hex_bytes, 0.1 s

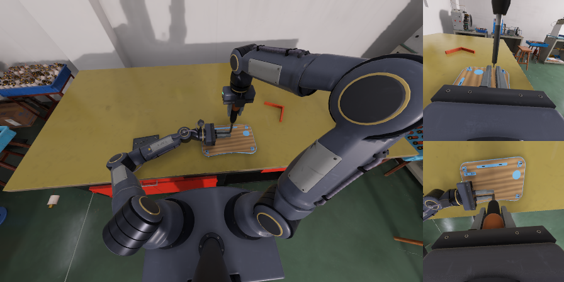R 97 452 408, 0 100 0, 100 0 9, 34. L 88 613 406, 99 8 8, 9 -1 -100, 9. Base. Camera 717, 0 86 51, 100 0 0

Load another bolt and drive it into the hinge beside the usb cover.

8097F57D3800800800C7F7F68007F38007E67FAF1C800800800
